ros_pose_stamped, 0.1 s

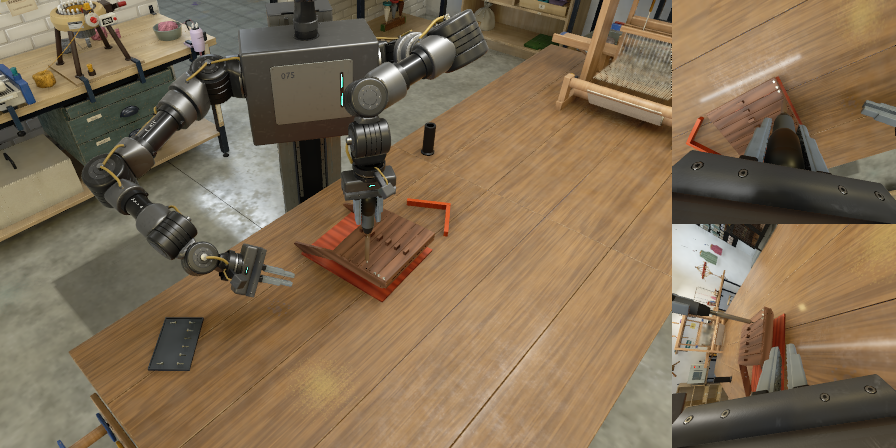R 555 -134 123, 2 88 -47, 60 -39 -70, 9. L 522 64 252, 0 0 -100, 0 -100 0, 35. Base. Camera 1377 -140 1008, -74 11 -66, 17 98 -3
right_pose: {position: {x: 0.5548, y: -0.1343, z: 0.1234}, orientation: {x: -0.815, y: -0.265, z: -0.171, w: 0.486}}
right_gripper: {position: 0.0093}
left_pose: {position: {x: 0.5217, y: 0.0635, z: 0.2522}, orientation: {x: -1.000, y: 0.000, z: 0.000, w: 0.001}}
left_gripper: {position: 0.0346}
base: {forward: 0.0000, left: 0.0000, turn_left: 0.000}

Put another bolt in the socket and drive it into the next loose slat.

right_pose: {position: {x: 0.5598, y: -0.1697, z: 0.1192}, orientation: {x: -0.888, y: -0.123, z: -0.072, w: 0.437}}
right_gripper: {position: 0.0096}
left_pose: {position: {x: 0.5196, y: 0.0701, z: 0.2505}, orientation: {x: -1.000, y: 0.000, z: 0.001, w: 0.001}}
left_gripper: {position: 0.0246}
base: {forward: 0.0000, left: 0.0000, turn_left: 0.001}
